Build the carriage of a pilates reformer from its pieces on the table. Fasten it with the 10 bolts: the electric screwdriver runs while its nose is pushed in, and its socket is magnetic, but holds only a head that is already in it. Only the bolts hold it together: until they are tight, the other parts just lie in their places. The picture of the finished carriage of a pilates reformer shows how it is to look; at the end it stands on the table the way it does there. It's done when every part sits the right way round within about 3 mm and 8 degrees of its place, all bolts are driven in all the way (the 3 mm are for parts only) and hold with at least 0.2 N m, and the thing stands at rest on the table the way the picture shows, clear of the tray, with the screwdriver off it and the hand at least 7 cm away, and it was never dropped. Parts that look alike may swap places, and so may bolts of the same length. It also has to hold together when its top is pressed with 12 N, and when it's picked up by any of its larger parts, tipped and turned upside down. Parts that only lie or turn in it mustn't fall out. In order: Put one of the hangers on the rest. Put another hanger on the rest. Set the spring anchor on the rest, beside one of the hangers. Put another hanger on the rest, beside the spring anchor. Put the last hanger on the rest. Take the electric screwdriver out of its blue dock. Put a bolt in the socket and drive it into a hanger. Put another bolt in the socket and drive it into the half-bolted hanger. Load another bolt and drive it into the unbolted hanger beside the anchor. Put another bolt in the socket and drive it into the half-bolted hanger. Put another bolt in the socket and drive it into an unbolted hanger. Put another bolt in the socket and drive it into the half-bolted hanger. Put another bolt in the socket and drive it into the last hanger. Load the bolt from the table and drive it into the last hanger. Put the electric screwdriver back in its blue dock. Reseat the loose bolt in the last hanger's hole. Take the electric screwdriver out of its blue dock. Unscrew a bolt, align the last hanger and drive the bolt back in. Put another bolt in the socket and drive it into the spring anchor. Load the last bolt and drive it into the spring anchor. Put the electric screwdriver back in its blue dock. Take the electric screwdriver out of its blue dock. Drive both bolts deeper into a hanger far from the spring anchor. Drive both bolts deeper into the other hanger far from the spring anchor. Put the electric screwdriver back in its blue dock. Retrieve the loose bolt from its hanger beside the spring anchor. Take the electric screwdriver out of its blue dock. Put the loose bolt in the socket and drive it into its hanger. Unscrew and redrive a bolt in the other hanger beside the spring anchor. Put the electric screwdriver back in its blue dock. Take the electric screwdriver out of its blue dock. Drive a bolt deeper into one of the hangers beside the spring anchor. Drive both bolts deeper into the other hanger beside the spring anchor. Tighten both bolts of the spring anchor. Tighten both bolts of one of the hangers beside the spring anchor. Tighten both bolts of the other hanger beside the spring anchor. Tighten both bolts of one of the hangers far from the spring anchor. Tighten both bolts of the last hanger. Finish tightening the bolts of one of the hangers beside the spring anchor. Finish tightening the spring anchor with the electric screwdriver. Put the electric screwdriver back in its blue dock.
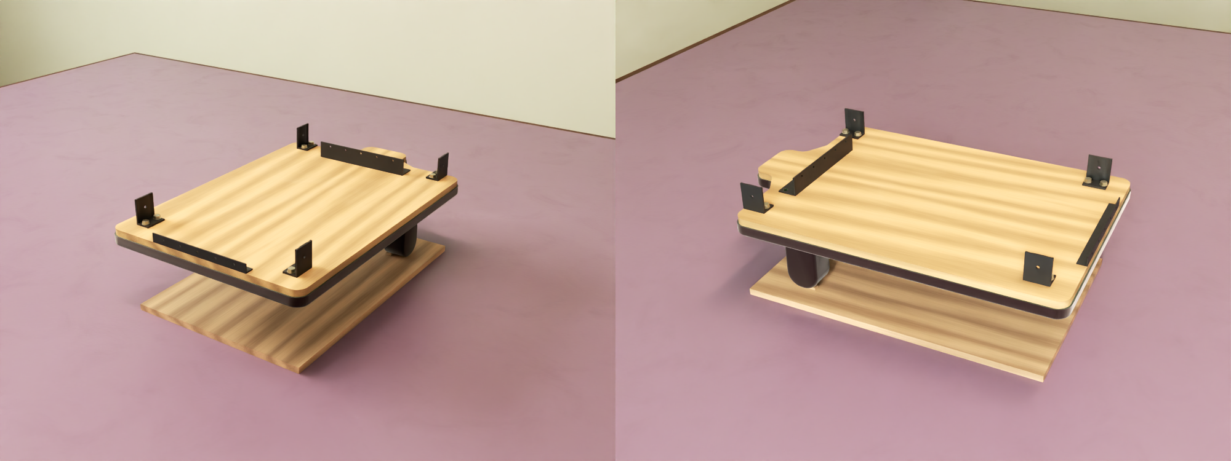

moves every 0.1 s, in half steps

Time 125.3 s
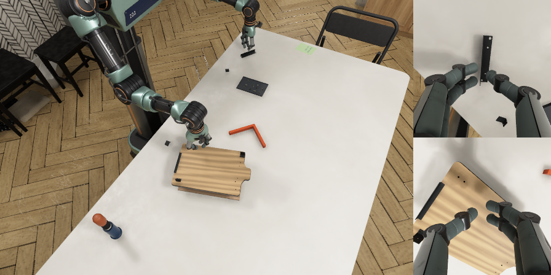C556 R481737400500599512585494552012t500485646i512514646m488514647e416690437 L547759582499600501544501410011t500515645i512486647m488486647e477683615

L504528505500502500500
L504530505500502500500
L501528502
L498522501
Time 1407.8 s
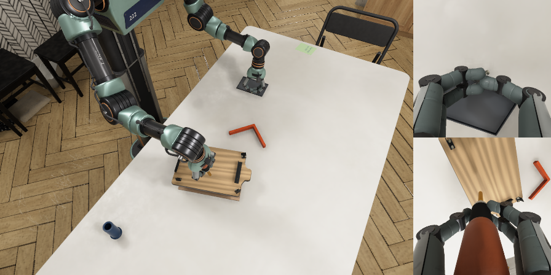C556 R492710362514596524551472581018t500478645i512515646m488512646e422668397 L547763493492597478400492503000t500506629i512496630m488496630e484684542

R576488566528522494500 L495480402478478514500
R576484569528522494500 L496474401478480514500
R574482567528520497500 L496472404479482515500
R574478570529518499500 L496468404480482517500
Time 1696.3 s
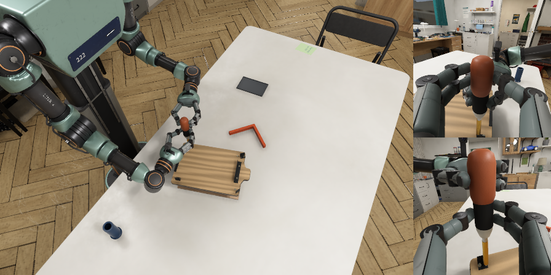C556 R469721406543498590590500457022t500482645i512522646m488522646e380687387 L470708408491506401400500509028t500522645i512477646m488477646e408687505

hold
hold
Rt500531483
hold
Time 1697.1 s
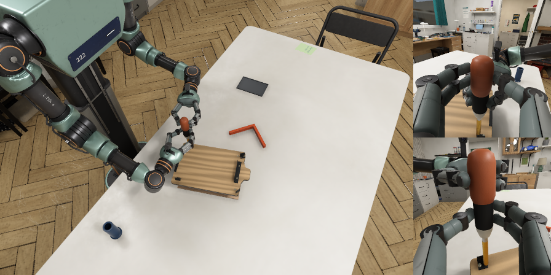C556 R469721406543498590590500457022t500482645i512522646m488522646e380687387 L470708408491506401400500509028t500522645i512477646m488477646e408687505

hold
hold
hold
hold
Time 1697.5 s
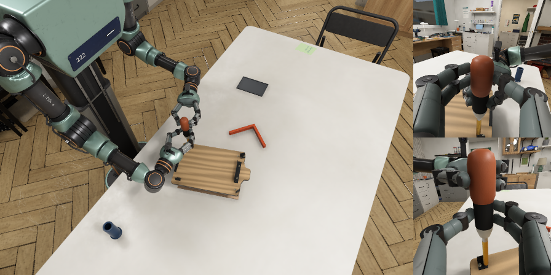C556 R469721406543498590590500457022t500482645i512522646m488522646e380687387 L470708408491506401400500509028t500522645i512477646m488477646e408687505

hold
hold
hold
hold
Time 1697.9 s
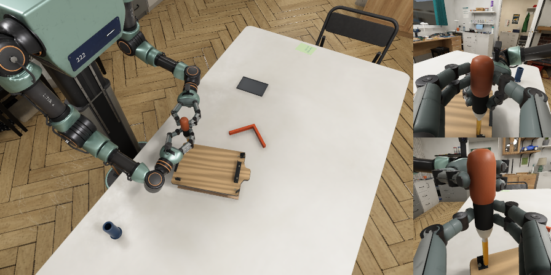C556 R469721406543498590590500457022t500482645i512522646m488522646e380687387 L470708408491506401400500509028t500522645i512477646m488477646e408687505

hold
hold
hold
hold
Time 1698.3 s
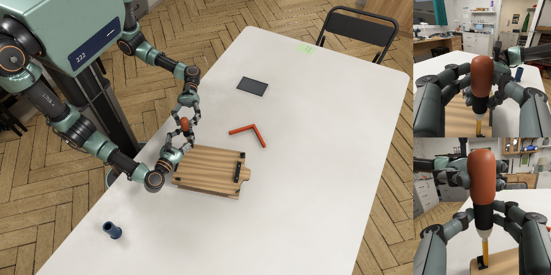C556 R469721406543498590590500457022t500482645i512522646m488522646e380687387 L470708408491506401400500509028t500522645i512477646m488477646e408687505

hold
hold
hold
hold
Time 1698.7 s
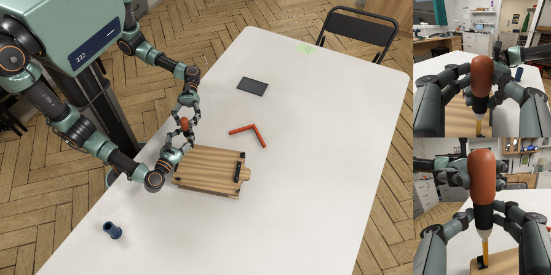C556 R469721406543498590590500457022t500482645i512522646m488522646e380687387 L470708408491506401400500509028t500522645i512477646m488477646e408687505

hold
hold
hold
hold
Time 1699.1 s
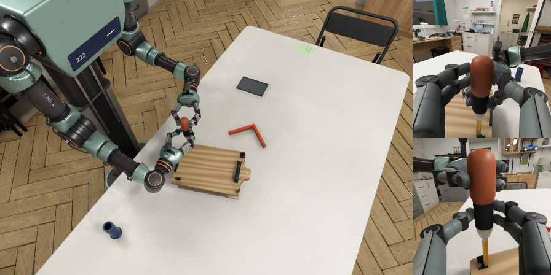C556 R469721406543498590590500457022t500482645i512522646m488522646e380687387 L470708408491506401400500509028t500522645i512477646m488477646e408687505

hold
L498500501
R497502500 L498504501
R497506500 L497508500
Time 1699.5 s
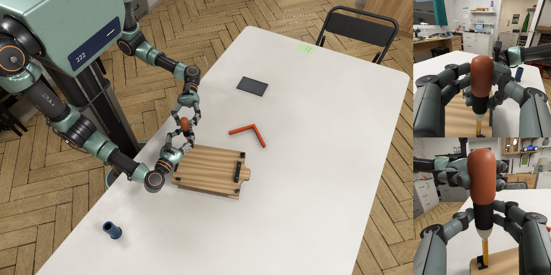C556 R469721406543498590590500457022t500482645i512522646m488522646e380687387 L470708408491506401400500509028t500522645i512477646m488477646e409687505

R497510500 L497512500
R500510500 L498512501
hold
L498504501
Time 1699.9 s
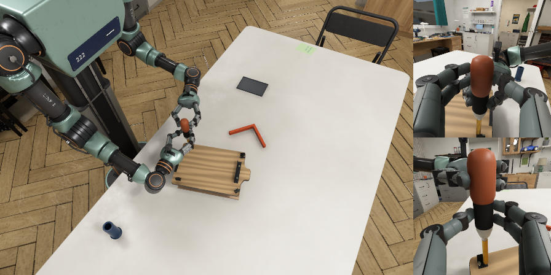C556 R469723406543498590590500457022t500482645i512522646m488522646e381687386 L470710408491506401400500509028t500522645i512477646m488477646e409687505

R498500501
hold
hold
R498498501 L497500502
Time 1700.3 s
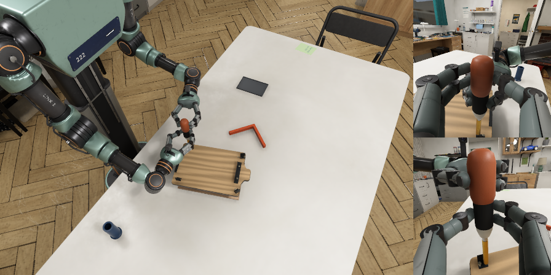C556 R469723406543498590590500457022t500482645i512522646m488522646e381687386 L470710408491506401400500509028t500522645i512477646m488477646e409687505

R498492501 L497496502
R498490501 L497492502
R498490501 L498492501
R500490500 L498492501
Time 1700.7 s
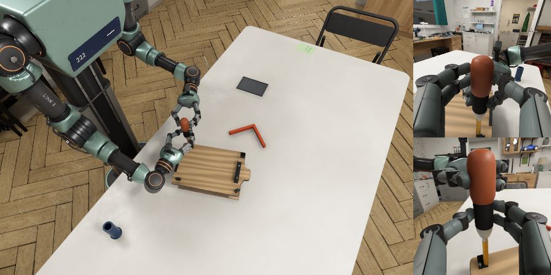C556 R469722406543498590590500457022t500482645i512522646m488522646e381687387 L470709408491506401400500509028t500522645i512477646m488477646e408687505

hold
hold
hold
hold
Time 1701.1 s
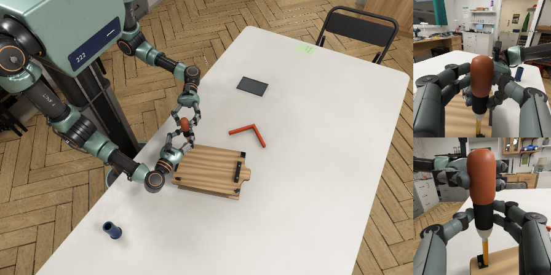C556 R469721406543498590590500457022t500482645i512522646m488522646e380687387 L470709408491506401400500509028t500522645i512477646m488477646e408687505

hold
R498498501 L498500501
R498502501 L498504501
R498506501 L498508501
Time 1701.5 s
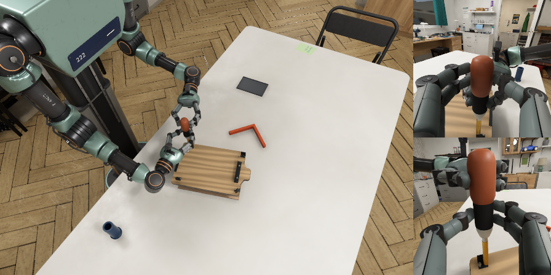C556 R469722406543498590590500457022t500482645i512522646m488522646e381687387 L470709408491506401400500509028t500522645i512477646m488477646e409687505

R497510500 L500510503
R497508500 L500508503
hold
R497500500 L498500501
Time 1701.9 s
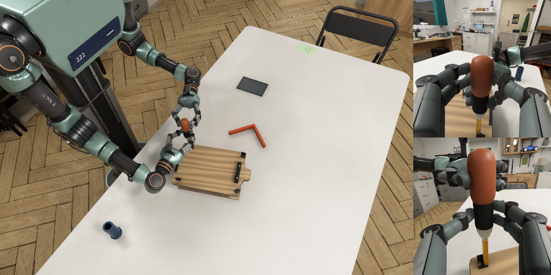C556 R469723406543498590590500457022t500482645i512522646m488522646e382687386 L470710408491506401400500509028t500522645i512477646m488477646e409687505

R497494500 L498496501
R497492500 L497494502
R497492500 L497492502
hold
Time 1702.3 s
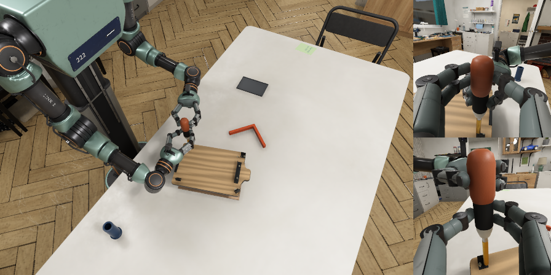C556 R469722406543498590590500457022t500482645i512522646m488522646e381687387 L470709408491506401400500509028t500522645i512477646m488477646e409687505

hold
R497496500
hold
L498498501
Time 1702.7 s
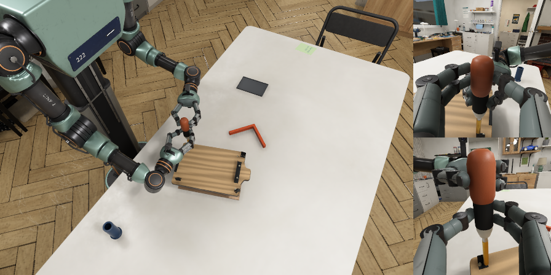C556 R469722406543498590590500457022t500482645i512522646m488522646e381687387 L470709408491506401400500509028t500522645i512477646m488477646e409687505

hold
R498500501 L498502501
R498504501 L498504501
R498506501t500530484 L498508501
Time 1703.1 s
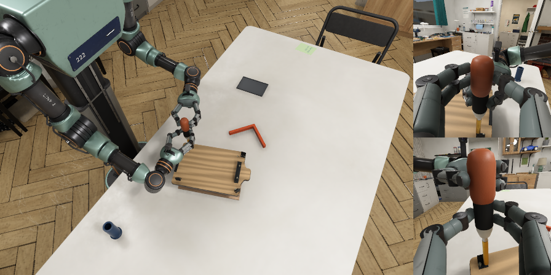C556 R469722406543498590590500457022t500482645i512522646m488522646e381687386 L470709408491506401400500509028t500522645i512477646m488477646e409687505

R497508500 L498510501
R497506500 L498508501
Rm500471487
R497496500 L498500501
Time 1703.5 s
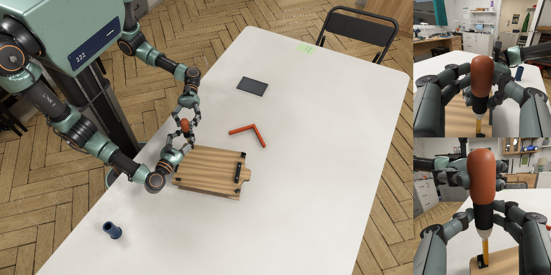C556 R469723406543498590590500457022t500482645i512522646m488522646e381687386 L470710408491506401400500509028t500522645i512477646m488477646e409687505

R497492500 L498494501
R497490500 L498492501
L498492501
R497492500
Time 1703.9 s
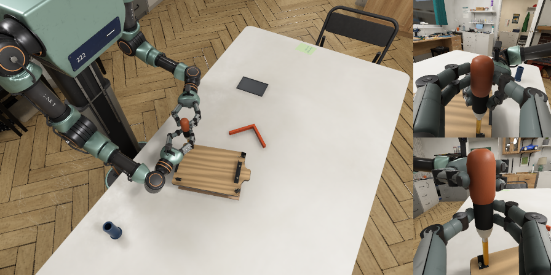C556 R469722406543498590590500457022t500482645i512522646m488522646e381687386 L470709408491506401400500509028t500522645i512477646m488477646e409687505

hold
Ri500471488
hold
hold
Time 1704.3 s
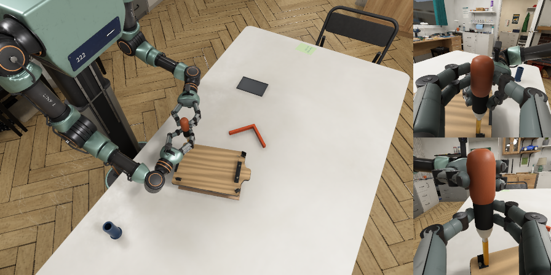C556 R469721406543498590590500457022t500482645i512522646m488522646e381687387 L470709408491506401400500509028t500522645i512478646m488477646e409687505

hold
R497500500 L498502501
R497504500 L498506501
R497508500 L498510501
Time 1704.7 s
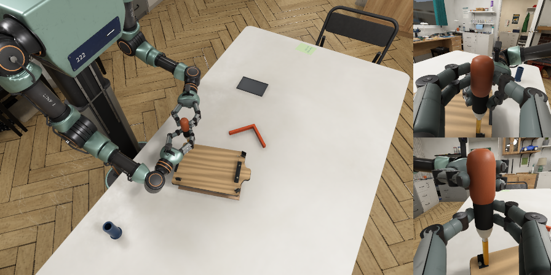C556 R469722406543498590590500457022t500482645i512522646m488522646e381687386 L470709408491506401400500509028t500522645i512478646m488477646e409687505

R498510501 L498512501
hold
R497502500 L498504501
R497496500 L498498501
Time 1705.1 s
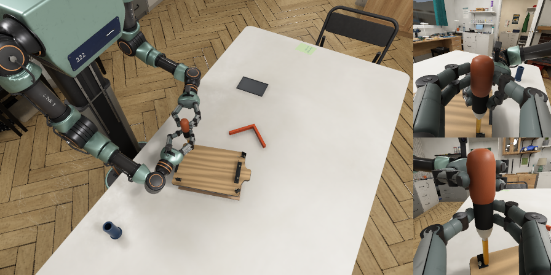C556 R469723406543498590590500457022t500482645i512522646m488522646e382687386 L470710408491506401400500509028t500522645i512478646m488477646e409687505

R497492500 L498494501
R497490500 L497492502
L497494502
R498492501 L497494502
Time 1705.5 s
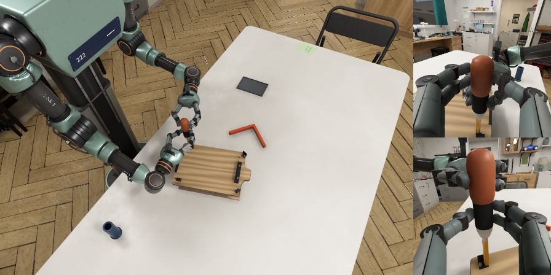C556 R469722406543498590590500457022t500482645i512521646m488522646e381687386 L470709408491506401400500509028t500522645i512478646m488477646e409687505

hold
hold
hold
hold
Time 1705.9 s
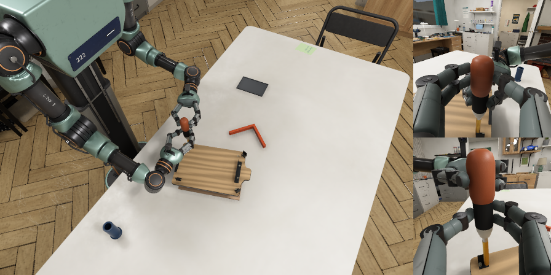C556 R469722406543498590590500457022t500482645i512521646m488522646e381687387 L470709408491506401400500509028t500522645i512478646m488477646e408687505

R497498500t500525488i500477491m500476491
R497498500500494500500t500510496i500491497m500491497 L498498501500494500500
R500496500500488500500t500499500i500501500m500501500 L497498500500488500500
R500496500500488500500t500498500i500502500m500502500 L497498500501488502500
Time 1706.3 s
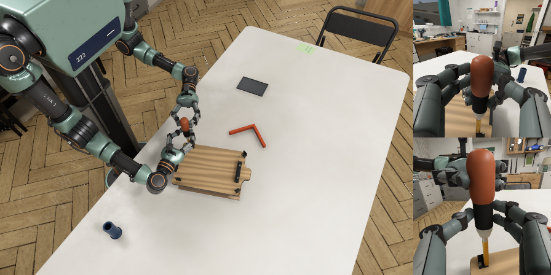C556 R469721406539498592592500461026t500480645i512523647m488523646e383686385 L470709408496506400400500504028t500522645i512478646m488477646e406686505

Rt500497500i500503500m500503500
R498496501t500497500i500503500m500503500 L498496501500500500500
R497496502t500489500i500508500m500508500
R497496502t500491500i500505500m500505500 L497496502
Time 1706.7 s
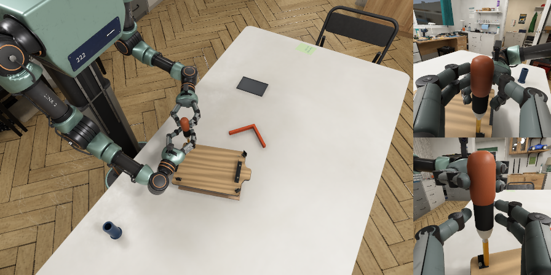C556 R469721406537498593593500463038t500473645i512528647m488529647e384686385 L470708408497506400400500503028t500522645i512478646m488477646e405686505

L497494502
R498496501
R498496501 L498492501
R498494501
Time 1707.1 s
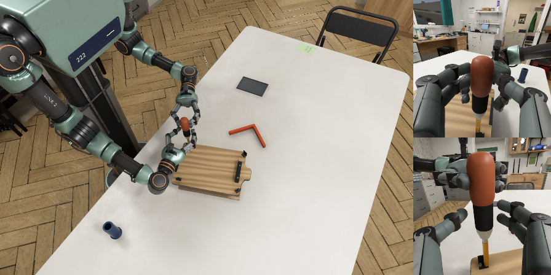C556 R469720406537498593593500463044t500469645i512530647m488530647e384686385 L470708408497506400400500503028t500522645i512478646m488477646e405686505

R497494500 L498490501
R496492501500504500500 L498492501500502500500
R496492501500506500500 L500490500500506500500
R497492502500508500500 L500490500500508500500
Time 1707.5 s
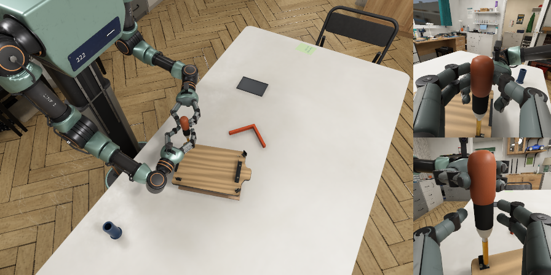C556 R469719406540498592592500460044t500469645i512530647m488530647e382687386 L470706408494506400400500506028t500522645i512477646m488477646e406686505

R498492501500508500500 L498492501500508500500
R498494501500506500500 L498494501500506500500
R497496500
hold
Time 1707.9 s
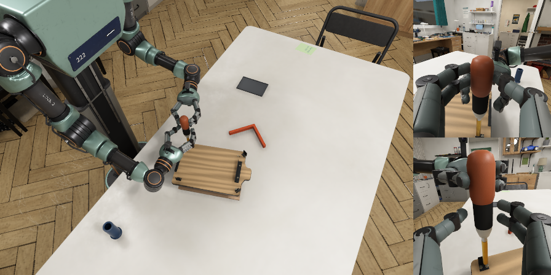C556 R469718406543499590590500457044t500469645i512530647m488530647e379687387 L470706408491506401400500509028t500522645i512477646m488477646e408686506

hold
hold
hold
hold
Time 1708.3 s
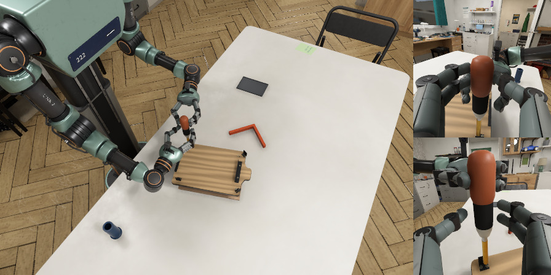C556 R469718406543498590590500457044t500469645i512530647m488530647e379687387 L470706408491506401400500509028t500522645i512477646m488477646e408686506

hold
hold
hold
hold
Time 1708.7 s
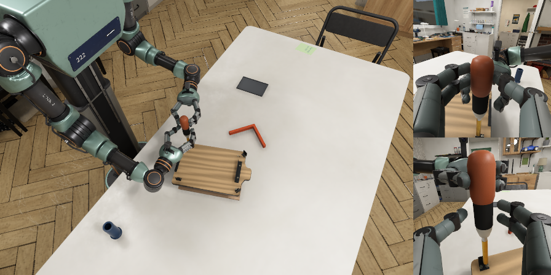C556 R469718406543498590590500457044t500469645i512530647m488530647e379687387 L470706408491506401400500509028t500522645i512477646m488477646e408686505

hold
hold
hold
hold
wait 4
